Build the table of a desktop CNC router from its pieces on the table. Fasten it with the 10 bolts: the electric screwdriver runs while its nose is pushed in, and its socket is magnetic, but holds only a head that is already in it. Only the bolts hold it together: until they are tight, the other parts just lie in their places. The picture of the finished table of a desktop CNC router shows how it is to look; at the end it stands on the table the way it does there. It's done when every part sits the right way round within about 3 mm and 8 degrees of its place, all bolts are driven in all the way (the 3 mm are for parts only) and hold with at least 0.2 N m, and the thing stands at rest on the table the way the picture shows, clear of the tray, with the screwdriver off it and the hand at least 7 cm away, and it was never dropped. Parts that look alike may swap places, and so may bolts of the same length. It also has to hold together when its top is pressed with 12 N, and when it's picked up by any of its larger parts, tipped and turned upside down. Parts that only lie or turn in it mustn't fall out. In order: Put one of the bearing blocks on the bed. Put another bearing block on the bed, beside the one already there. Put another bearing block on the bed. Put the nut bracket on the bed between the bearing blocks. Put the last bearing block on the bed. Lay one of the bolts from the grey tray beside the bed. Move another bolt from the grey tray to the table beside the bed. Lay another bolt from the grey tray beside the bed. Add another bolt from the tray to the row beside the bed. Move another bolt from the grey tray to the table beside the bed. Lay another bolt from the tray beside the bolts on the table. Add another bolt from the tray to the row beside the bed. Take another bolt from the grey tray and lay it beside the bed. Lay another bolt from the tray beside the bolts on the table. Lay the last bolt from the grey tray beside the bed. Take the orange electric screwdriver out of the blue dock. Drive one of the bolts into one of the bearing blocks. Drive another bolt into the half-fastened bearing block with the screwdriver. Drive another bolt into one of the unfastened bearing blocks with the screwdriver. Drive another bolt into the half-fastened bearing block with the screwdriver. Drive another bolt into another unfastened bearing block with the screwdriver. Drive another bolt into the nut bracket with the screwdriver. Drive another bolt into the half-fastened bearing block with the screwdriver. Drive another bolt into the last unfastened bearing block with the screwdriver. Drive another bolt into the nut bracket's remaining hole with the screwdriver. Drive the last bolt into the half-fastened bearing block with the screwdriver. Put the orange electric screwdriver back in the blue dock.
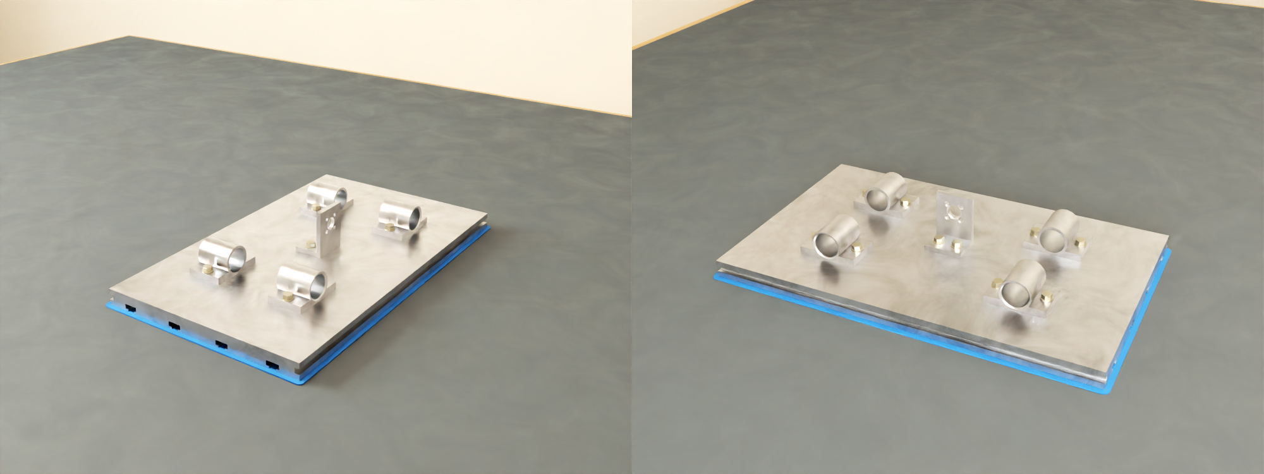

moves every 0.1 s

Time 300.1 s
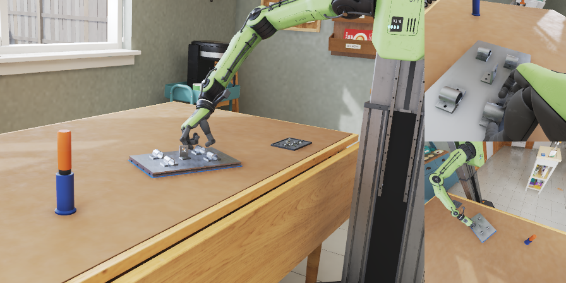C514 R497610645527591469416507447029t516517607i516577607m506544577r490540566e545509692

R498489502499497495500
R499490503499497496500
R499494501499498498500
R500498500m500500499
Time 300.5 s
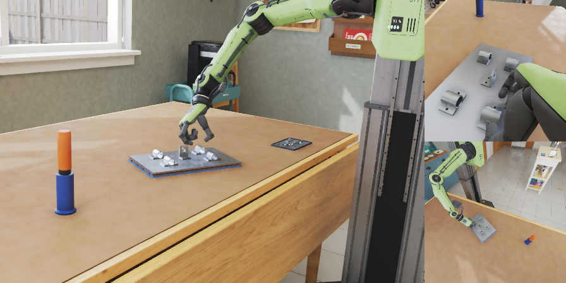C514 R496607646532589469418510444029t516517607i516577607m506544575r490540566e542505691

hold
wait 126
R500497500
R500491500e499491500
R500483500e499483500
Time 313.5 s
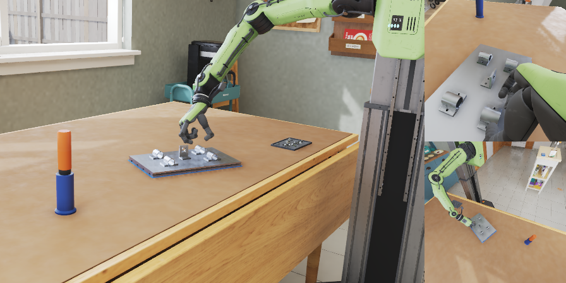C514 R496605646532589469418510444029t516517607i516577607m506544574r490540566e542504691

R501476500e500476500
R501471500e500471500
R501469500e500469500
R502469500e502468501
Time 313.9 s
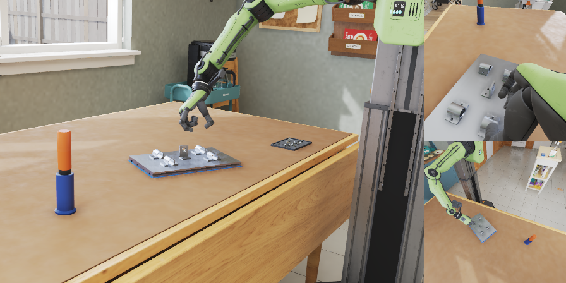C514 R496594646534589469419511443029t516517607i516577607m506544574r490540566e541493690

R503472500e503470502
R503476501e505475503
R503483501e505482503
hold
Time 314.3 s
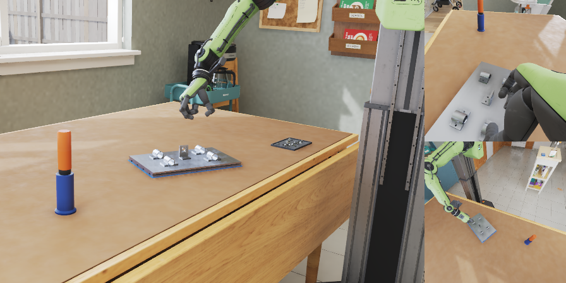C514 R496585646533589469418511443029t516517607i516577607m506544574r490540566e541484690

hold
R499501499500500500500
hold
hold
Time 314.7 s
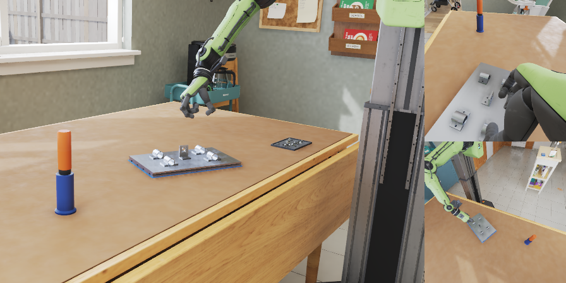C514 R496585646532589469418510444029t516517607i516577607m506544574r490540566e542483691

hold
B500500498
R500500504 B500500490
R500503512500502499500 B500500477
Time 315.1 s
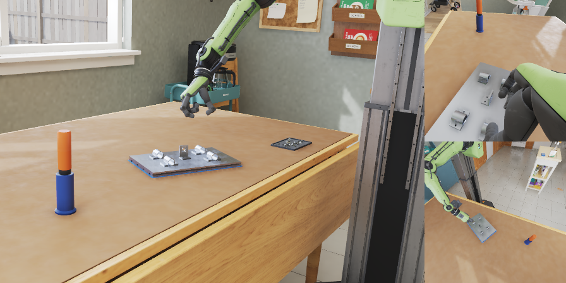C514 R497585646532589469418510444029t516517607i516577607m506544574r490540566e542483692

R502506523500504499500 B500500461
R504506531499505499500 B500500448
R506506533499505499500 B500500438
R507505528499504499500 B500500431
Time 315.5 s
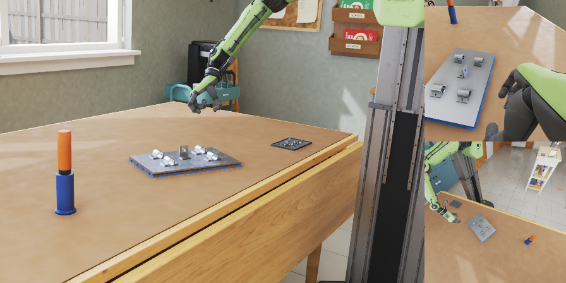C514 R502587675528589463409511459029t516517607i516577607m506544574r490540566e557487708

R507503520500503499500 B500500427
R506502514500503499500 B500500426
R504501507 B500500429
R500500500 B500500434
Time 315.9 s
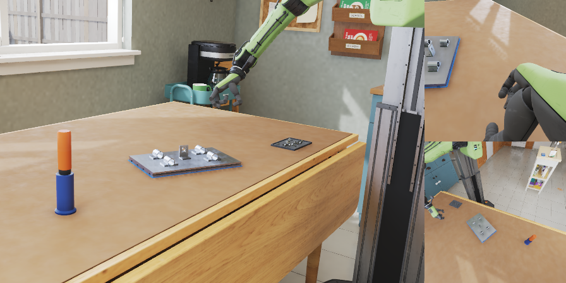C514 R522589716517588456402513487029t516517607i516577607m506544574r490540566e580488726

R496498493501499500500 B500500442
R491497487501497501500 B500500453
R487496481501496501500 B500500467
R483494476501496501500 B500500482
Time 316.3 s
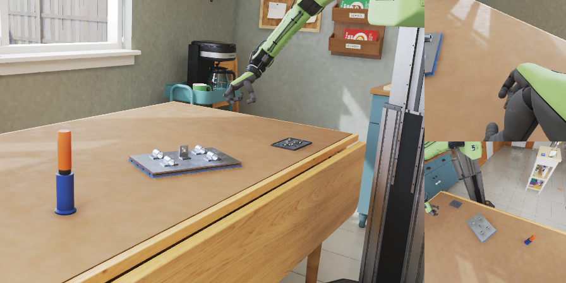C514 R533588729511589455401512498029t516517607i516577607m506544574r490540566e593487735

R481493473501495501500
R483493474501495501500
R488495481501497501500
R494497490
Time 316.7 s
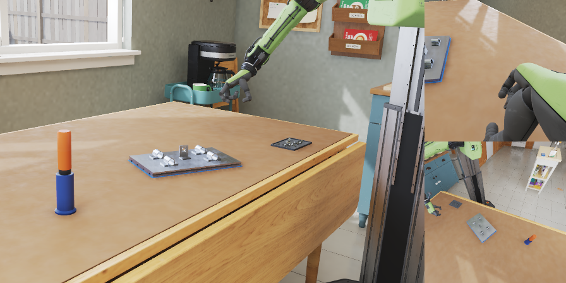C514 R528585720512589457401510493029t516517607i516577607m506544574r490540566e589484735

R498498496500499500500
R500499499
R500500499500500500500
hold
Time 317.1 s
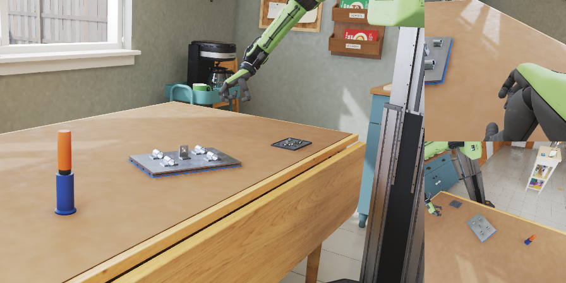C514 R527585719513589457401510492029t516517607i516577607m506544574r490540566e589483735

hold
hold
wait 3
R503502499t501507500i501493501
R509507498501499501500t502512500i502488501
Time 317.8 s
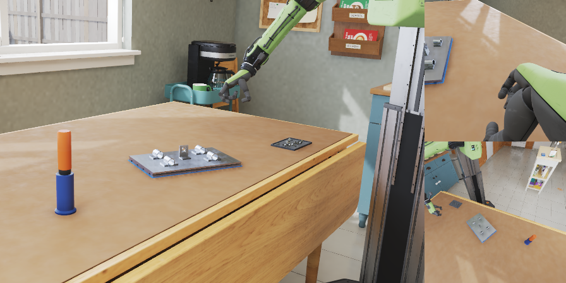C514 R528586719513589457401510492024t516520607i516574608m506544574r490540566e589483735

R515512497502499501500i502488500
R520516495503499502500t501508500i501489500
R524519493503498502500i500495500
R528521490504498502500i500496500
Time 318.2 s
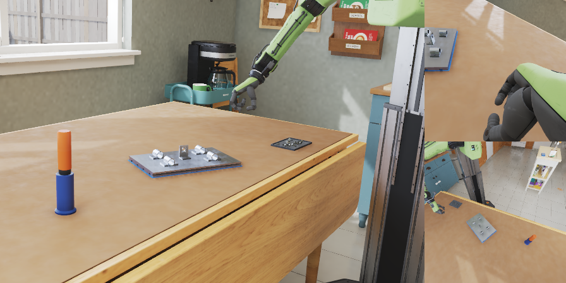C514 R536592717511591460401508491008t517530607i518562608m506544574r490540566e596488735

R532524488505497502500t500499500i501497499
R535524486505497502500t500503497i502491496m500500498r500500498
R535523485505497502500t501511494i503486492m500500497r500500497
R534521484505497502500t501514493i502487492m500500497r500500497
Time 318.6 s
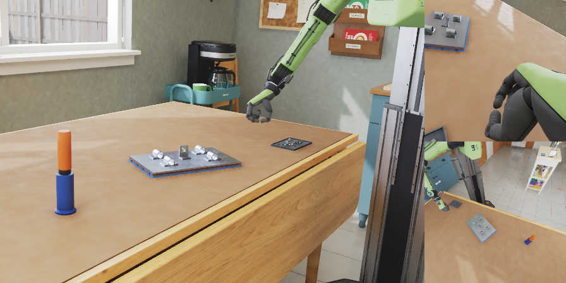C514 R552604711509594468401505486000t518536603i521551603m506544572r490540564e608495734

R531519483505497501500t500500502i498507504m500500502r500500502
R529516484504497501500t500496503i497511506
R526514484504497501500
R522511484503498500500t500497502m500500501
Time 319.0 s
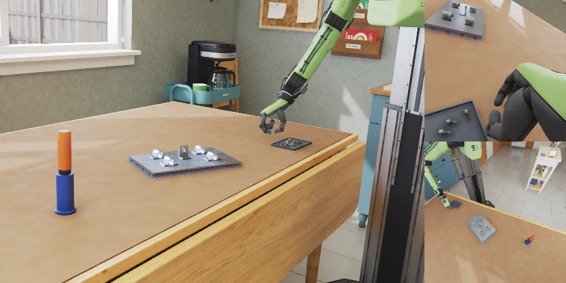C514 R564611705508596475402504483003t518534605i519560608m506544574r490540566e619501732

R519509486503498500500
R516507488503498500500
R512505491
hold
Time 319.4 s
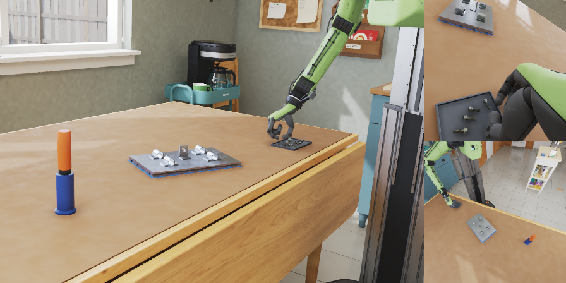C514 R570613701508597478402504481004t518533607i518561608m506544574r490540566e625504729

R502500499
hold
R500500500
hold
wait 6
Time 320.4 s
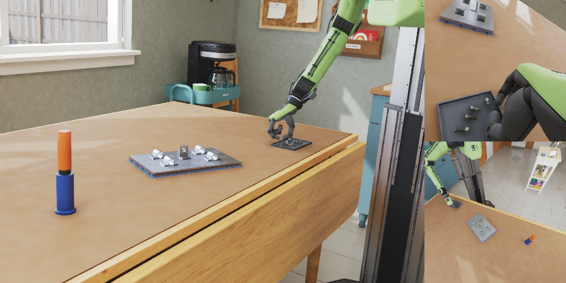C514 R570614701508597478402504481004t518533607i518561608m506544574r490540566e626504729

R498502497501500501500
R496505492501501502500
R495506490501501503500
R496507492501501502500
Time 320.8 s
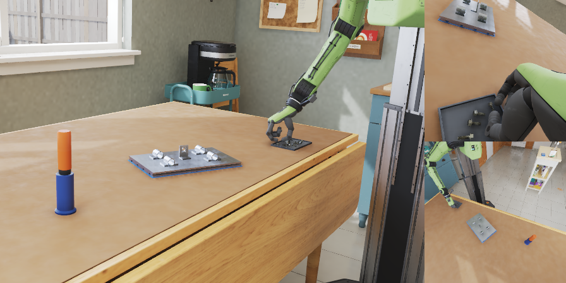C514 R569615698506598479402502482004t518533607i518561608m506544574r490540566e627507727

R497506495501501502500
R499505498
R500504499
R500503500500501501500
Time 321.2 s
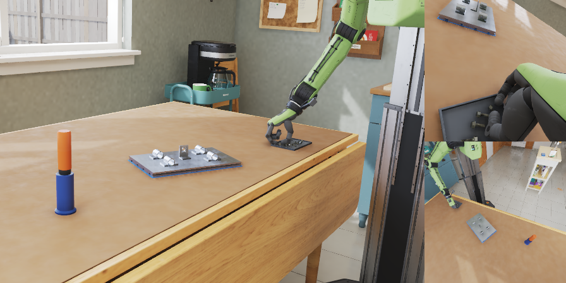C514 R568618697503598479401500483003t518533607i519560607m506544574r490540566e629511725

R500503500
Ri499501501
R501502501i499502502
Ri499503503
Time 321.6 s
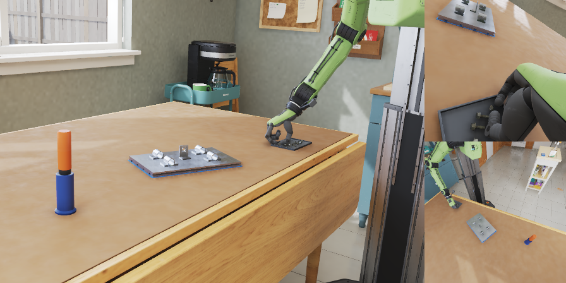C514 R567618697502598479401499483002t518533606i519558606m506544574r490540566e629512724

hold
Ri498505504
Rt499500500
Ri498506505
Rt499502500i499503504
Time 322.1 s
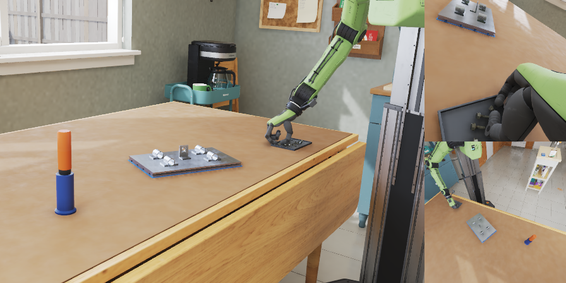C514 R567618697502598479401498483002t518534606i519558606m506544574r490540566e629512724

Rt500505501i500499503
Ri500498503
Ri500498502
Rt500502500i500498502
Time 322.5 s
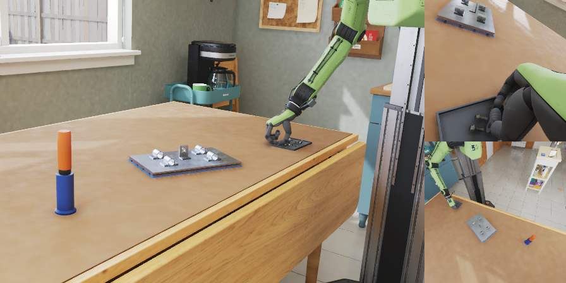C514 R567618697502598479401498483000t518538606i519555606m506544574r490540566e628512724

Ri500498502
Ri499502502
Rt500500499i500501501m500500499r500500499
Rt500503498i500499500m500500497r500500497
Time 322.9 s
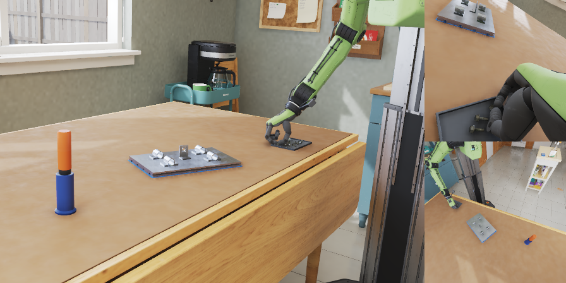C514 R567618697502598479401498483000t518539606i519554606m506544574r490540566e628512724

Rt500502498
Rm500500497r500500497
R505500501t500502499m500500497r500500497
R505497501501500498500i500498500m500500497
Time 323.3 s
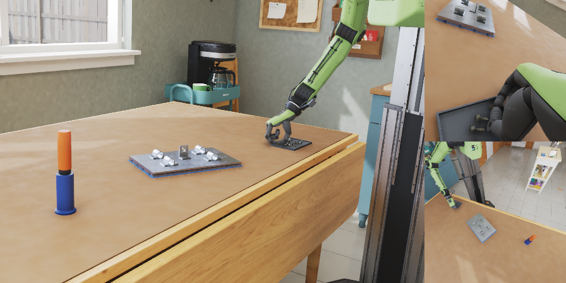C514 R567618697502598479401498483000t518540605i519555606m506544570r490540562e628512724

R505493502500499497500m500500497r500500497
R503490502t500502499i500497499m500500497r500501497
R501491501499499498500m500500497
Rm500500497r500501497
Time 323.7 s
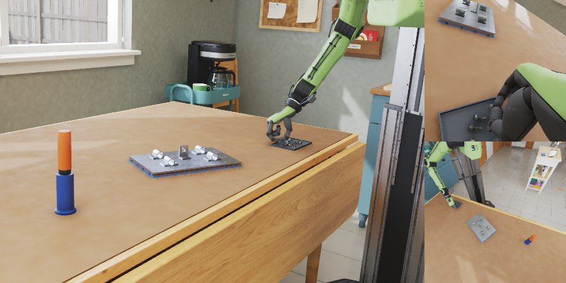C514 R568615697505598479402502482000t518540605i519554607m507544567r490541559e627508727

Ri500496498m500500497
Rr500501498
Rm500501498
Rt500503499r500501499
hold
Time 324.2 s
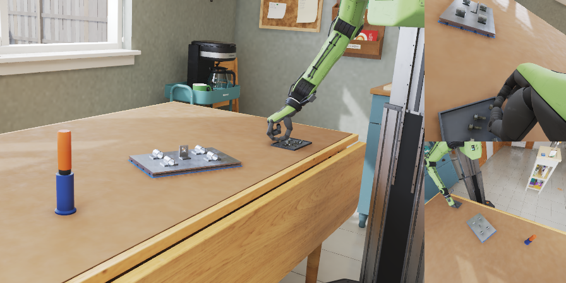C514 R568615697506597478402502482000t518540605i519554607m507545563r490542556e627507727

Ri501496498
Rr500501500
hold
hold
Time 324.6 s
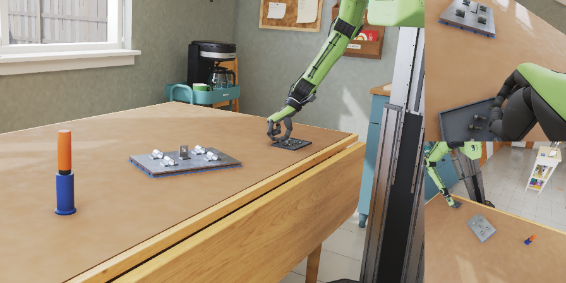C514 R568615697506597478402502482000t518540606i519554607m507545563r490543556e627507727

hold
Rt500503499
hold
hold
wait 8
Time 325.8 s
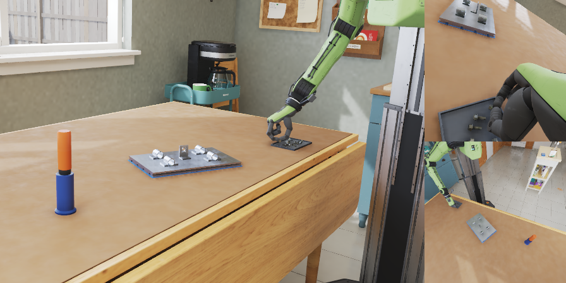C514 R568615697506597478402502482000t518540606i519554607m507545563r490543556e627507727

Rt500502500
hold
Ri501495497
Rt501504499
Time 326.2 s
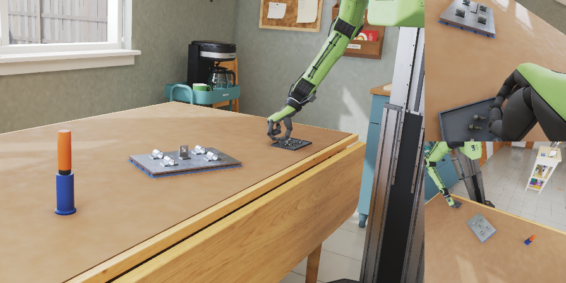C514 R568615697506597478402502482000t518539607i520553606m507545563r490543556e627507727

Rt501505497i500498500
Rt501505497i500498500
Rt500505497
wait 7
R498497502
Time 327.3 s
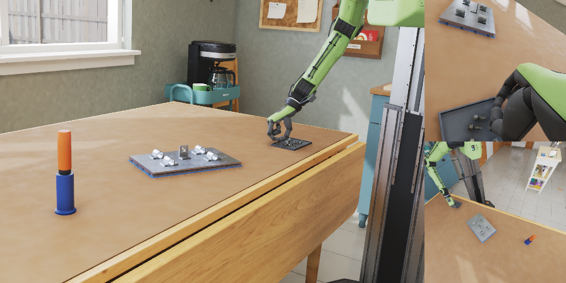C514 R568615697506597478402502482000t517541606i519552607m507545563r490543556e627507727

R500500500
hold
hold
hold
